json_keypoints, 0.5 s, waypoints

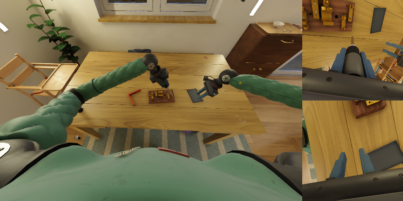R 578 -332 158, 0 44 -90, 100 0 0, 30. L 601 -75 235, 1 -50 -87, 0 -87 50, 31. Camera 131 -1 764, 54 3 -84, 4 -100 0
{"right": {"points": [578.6, -384.1, 266.0, 553.0, -332.0, 158.0, 603.3, -331.8, 157.9]}, "left": {"points": [600.0, -15.8, 339.1, 601.1, -97.3, 247.4, 601.1, -53.2, 222.3]}}

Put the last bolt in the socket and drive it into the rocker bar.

{"right": {"points": [579.5, -431.3, 306.3, 548.7, -427.3, 186.5, 609.1, -427.0, 186.2]}, "left": {"points": [641.4, 24.8, 349.4, 641.8, -1.9, 230.7, 641.9, 38.9, 228.5]}}
